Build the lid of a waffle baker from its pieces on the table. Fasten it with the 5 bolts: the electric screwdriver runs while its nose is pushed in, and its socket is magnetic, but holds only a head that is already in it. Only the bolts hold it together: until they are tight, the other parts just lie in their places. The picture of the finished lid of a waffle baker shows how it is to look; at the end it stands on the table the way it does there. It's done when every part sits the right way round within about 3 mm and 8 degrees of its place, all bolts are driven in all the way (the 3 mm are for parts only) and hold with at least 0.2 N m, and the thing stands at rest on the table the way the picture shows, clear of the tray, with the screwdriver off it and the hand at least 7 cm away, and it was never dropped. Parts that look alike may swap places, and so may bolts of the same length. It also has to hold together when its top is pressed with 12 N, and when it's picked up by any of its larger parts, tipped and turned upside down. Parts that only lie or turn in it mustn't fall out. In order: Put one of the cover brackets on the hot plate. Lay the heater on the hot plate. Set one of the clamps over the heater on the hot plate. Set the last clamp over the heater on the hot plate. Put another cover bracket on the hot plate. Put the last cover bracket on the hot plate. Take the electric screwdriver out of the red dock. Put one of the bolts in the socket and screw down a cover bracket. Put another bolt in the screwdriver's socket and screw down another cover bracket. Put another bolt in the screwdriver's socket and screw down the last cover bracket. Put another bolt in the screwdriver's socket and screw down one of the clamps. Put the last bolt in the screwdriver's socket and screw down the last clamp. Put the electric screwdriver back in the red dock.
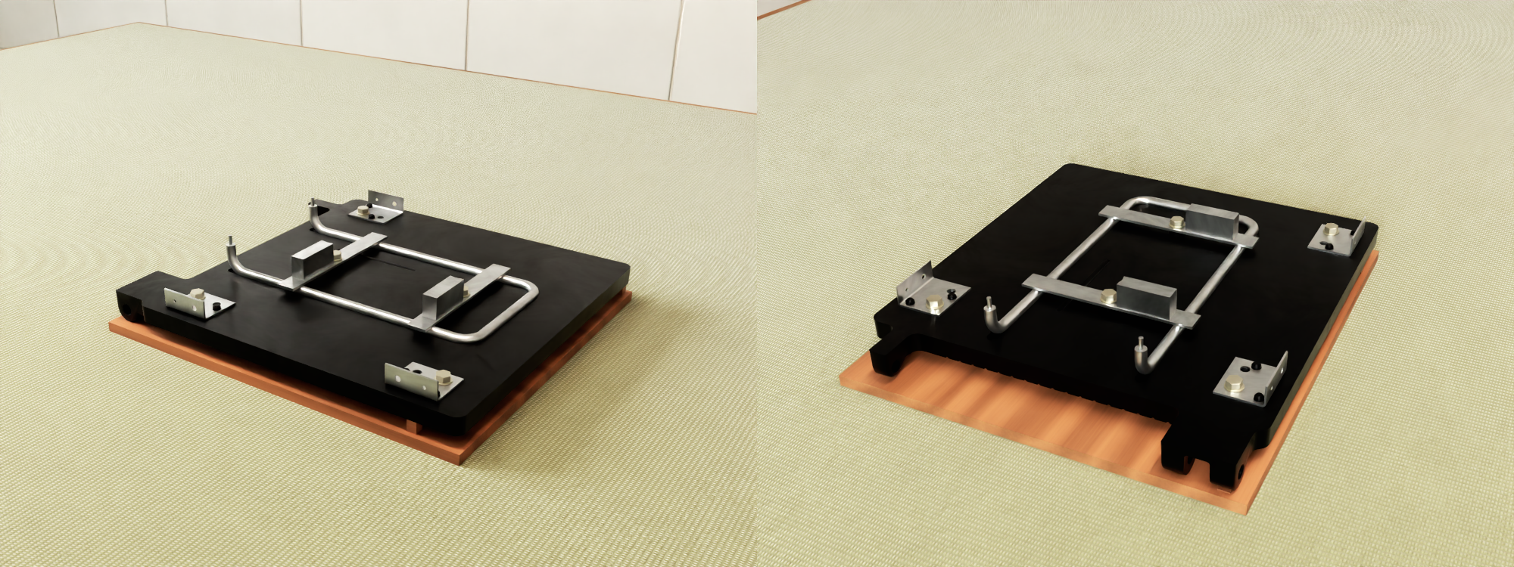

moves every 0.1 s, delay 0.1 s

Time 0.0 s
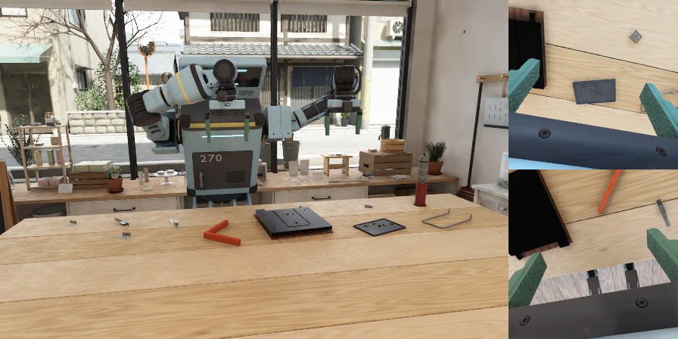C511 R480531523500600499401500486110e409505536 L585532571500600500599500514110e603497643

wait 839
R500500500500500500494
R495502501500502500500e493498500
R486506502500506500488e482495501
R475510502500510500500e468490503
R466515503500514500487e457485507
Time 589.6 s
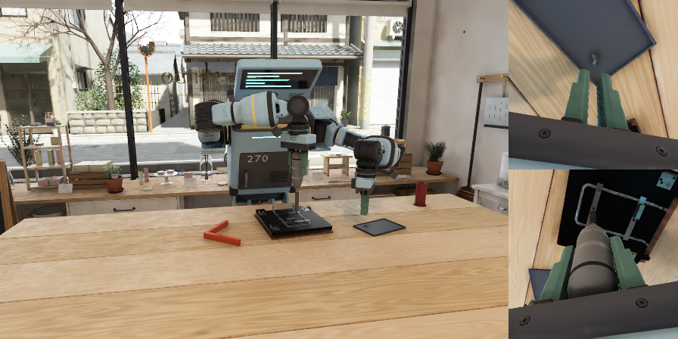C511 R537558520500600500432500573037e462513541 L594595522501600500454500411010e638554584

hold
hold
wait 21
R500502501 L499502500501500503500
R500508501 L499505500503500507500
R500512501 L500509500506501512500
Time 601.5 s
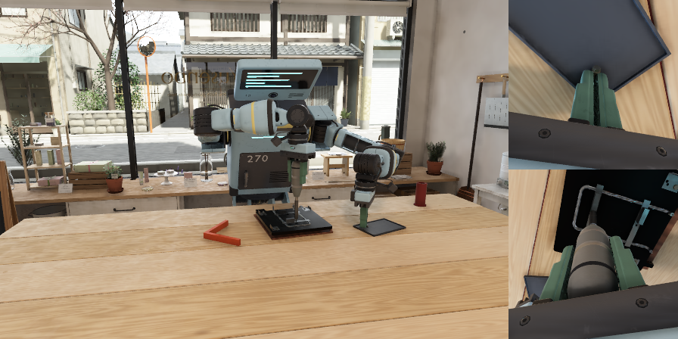C511 R536565520499600500432500573037e461517540 L593606521501600500453500412003e637558585

hold
Re500510498
hold
R500499500
hold
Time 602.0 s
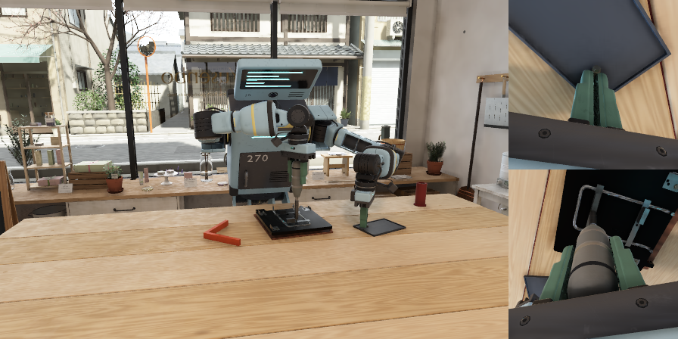C511 R536565520500600499432500573037e461520539 L593606521501600500453500412003e637558585

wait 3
R501500500
R502501499
R501502499
R500502500
hold
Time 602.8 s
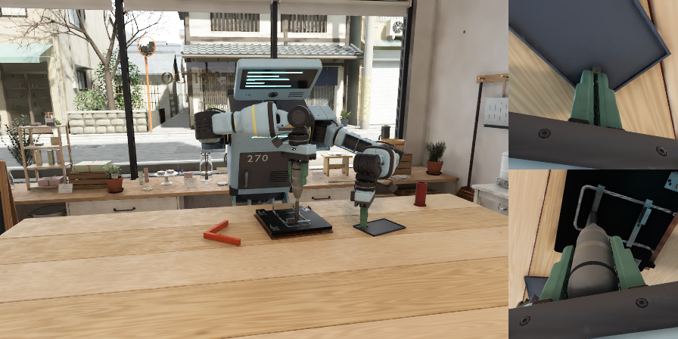C511 R537566519500600499432500573037e462520539 L593606521501600500453500412003e637558585

R500501500
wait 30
R500500500
hold
R499499501
hold
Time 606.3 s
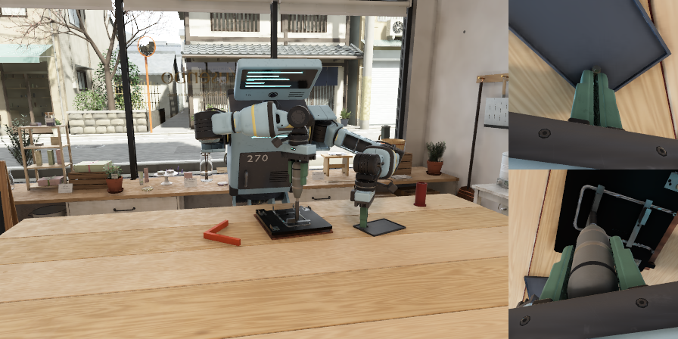C511 R537566519500600499432500573037e462520539 L593606521501600500453500412003e637558585

hold
R500499500
hold
hold
R500500500
R501500499
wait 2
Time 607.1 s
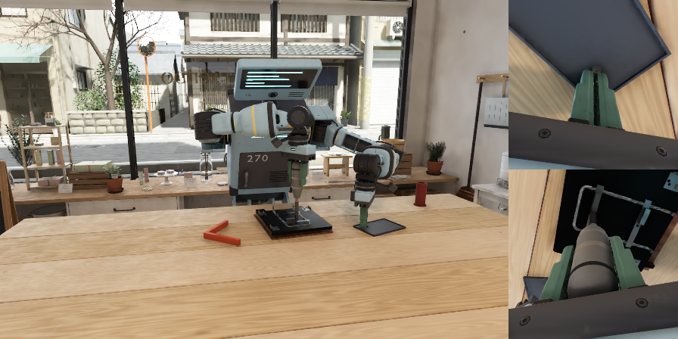C511 R537566520499600500432500573037e462520539 L593606521501600500453500412003e637558585

R500500500
hold
Re500510499
Le501498499
hold
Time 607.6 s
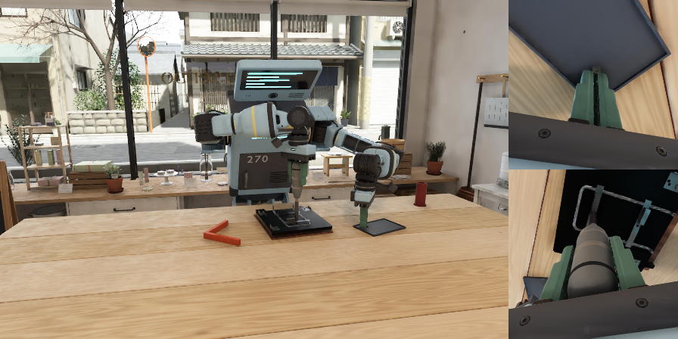C511 R537566520499600500432500573037e462522539 L593606521501600500453500412003e637558584

hold
hold
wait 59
R500501500
R500503501
hold
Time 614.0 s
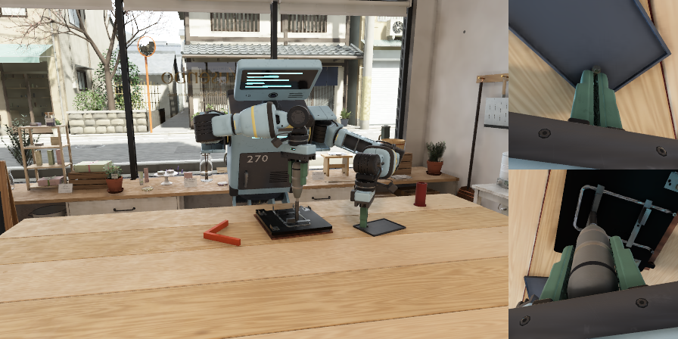C511 R537566520500600499432500573037e462522539 L593606521501600500453500412003e637557585

R499503500
hold
R500503500
R500503500
R500503500
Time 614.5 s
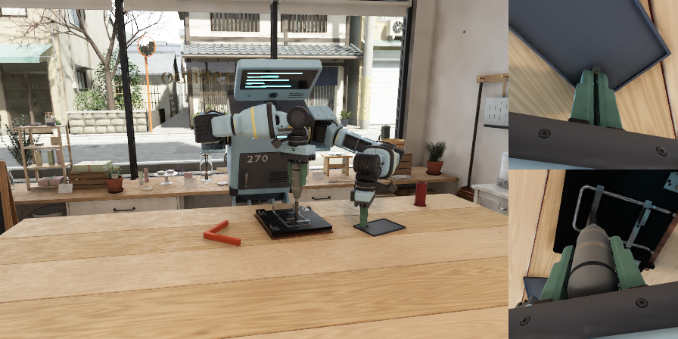C511 R537567520500600499432500573037e461522539 L593606521501600500453500412003e637557585

R500503500
hold
hold
R500504500
hold
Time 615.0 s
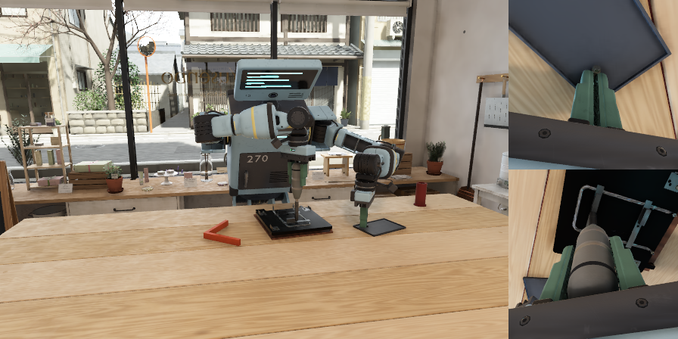C511 R537567520500600499432500573037e461522539 L593606521501600500453500412003e637557585

hold
hold
hold
hold
R500504500
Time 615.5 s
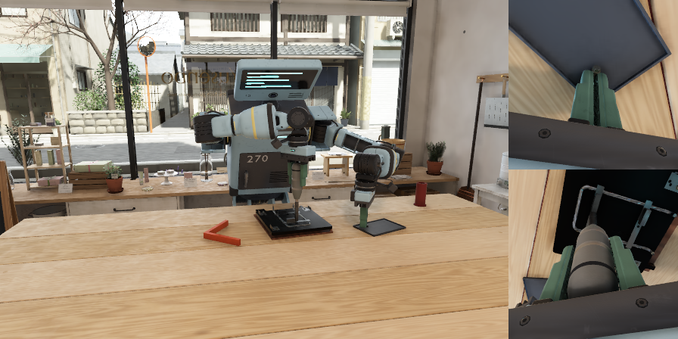C511 R537567520500600499432500573037e461522539 L593606521501600500453500412003e637557585

hold
hold
hold
hold
Re502516498
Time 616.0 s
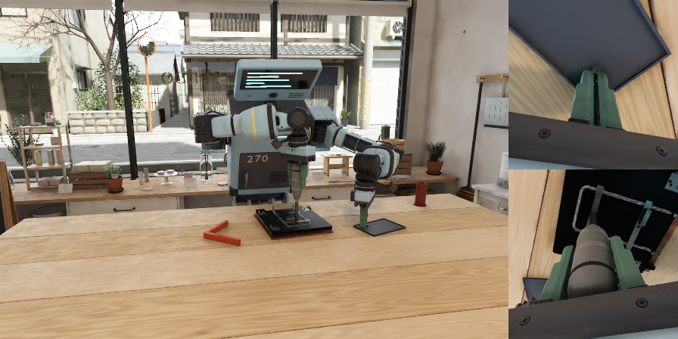C511 R537567520500600499432500573037e461523539 L593606521501600500453500412003e637557585

hold
R500504499 L500496500
L500487500
L499478500500497501500
L496473501501491503500
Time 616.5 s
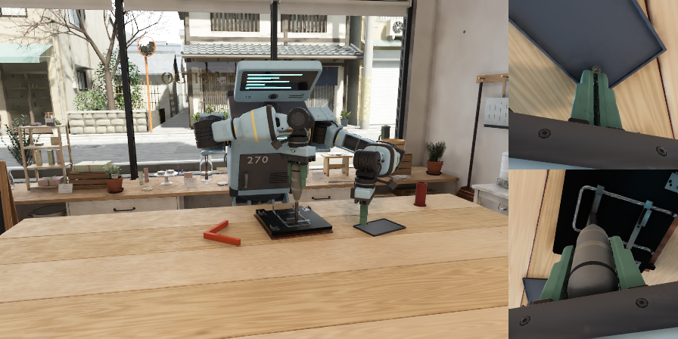C511 R537568520500600499432500573037e462526538 L593601521500600499455499411003e638556584

R500504500 L491474502502483506500
L487483503502475510500
L484492503503470512500
L484495503505469512500
L484494503507469512500
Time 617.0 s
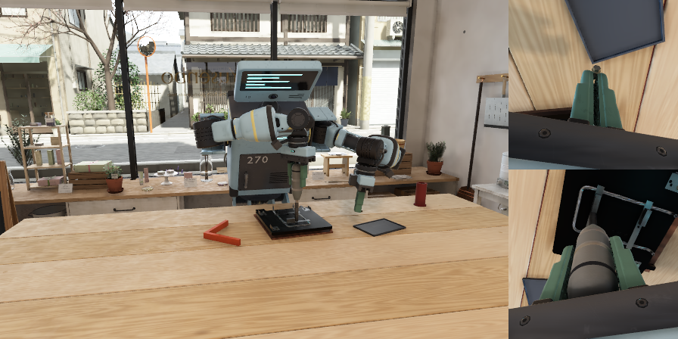C511 R537568520500600499432500573037e462526538 L586592523482598501499501400003e638557585

L484494504508469512500e503504505
R500504500 L484494504509470512500
L484493504511470513500
L483493503513470513500
L484493503514471512500
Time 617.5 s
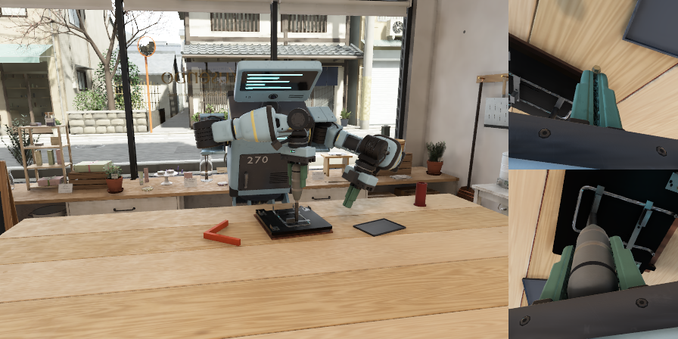C511 R537568520500600499432500573037e462527538 L578589525461592502547521414003e639559587

L484493503515472512500
R500504500 L485494504516473512500
L485495504517473512500e503505507
L485497504518474512500
L485497504520475512500
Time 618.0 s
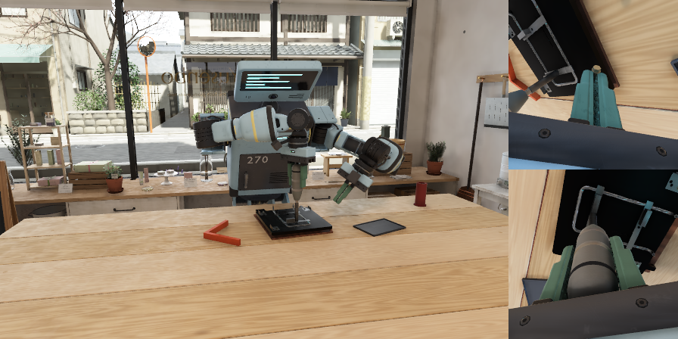C511 R537568520500600499432500573037e462527538 L570586528441581503573555459003e640563590

L485497504521476512500
L485496503522477512500
L485497504523478512500
L485497504524479512500
L485498503525480512500
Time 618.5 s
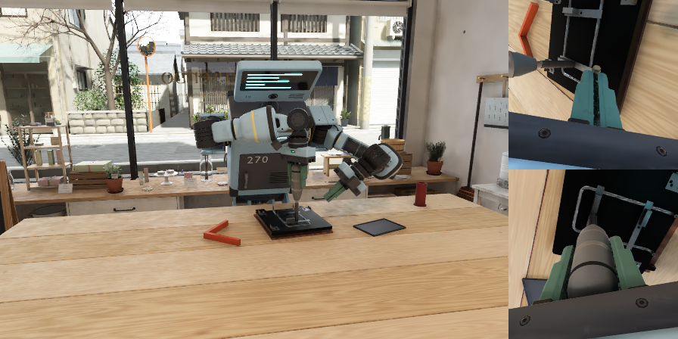C511 R537568520500600499432500573037e462527538 L561584530424564503564575518003e640568593

L485498503526482512500e501506505
L486499504527483512500
L487499504527484512500
L486499504528485512500
L486499504529487512500
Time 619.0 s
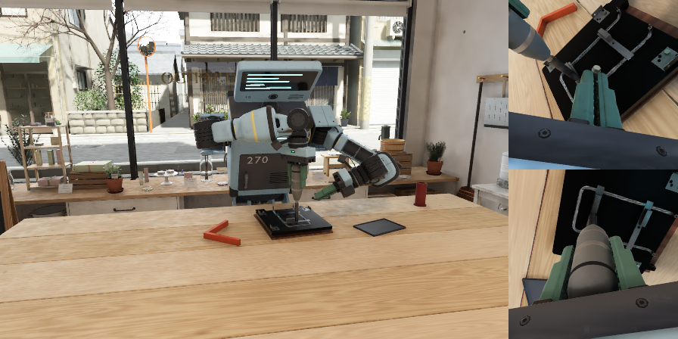C511 R537568520500600499432500573037e462527538 L553583533410544503533562571003e640572596

L486500504530488512500
L486500503530489511500
L487499504529491511500
L488499504527493510500
L491499502521495508500
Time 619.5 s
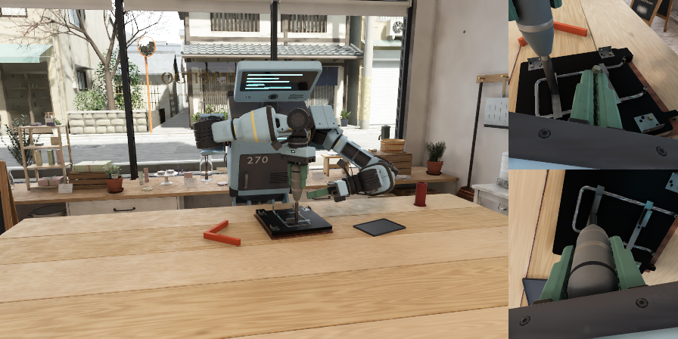C511 R537568520500600499432500573037e462527538 L545582535402522503506512599003e638578599

L494499501513497505500
L497500500506499503500e500499500
hold
hold
hold
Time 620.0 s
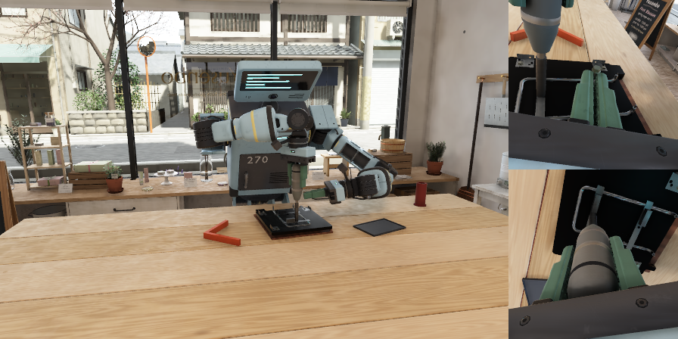C511 R537568520500600499432500573037e462527538 L544582535401516503503499600003e637579599

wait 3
R500503500
R500500500
R500496500
R501494500
R501491500
R500482500
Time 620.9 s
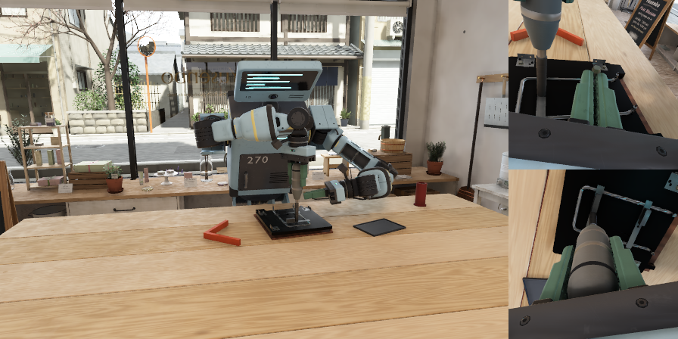C511 R537567520499600500432500573037e462526538 L544582535401516503503500600003e637579599

R499475501
R493471506e494477503
R486468513e485471504
R480468518e477467506 L493500501
R476471522 L485501502
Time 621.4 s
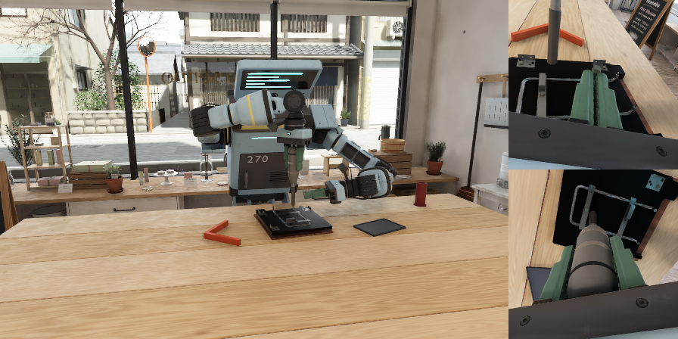C511 R533553523500600499432500573037e459516540 L544582535401516503503500600003e637578599

R475471523e475479506 L475499501
R476475522 L466500500
R481479517 L461499500
R487486511 L461500500
R493493506 L468501500
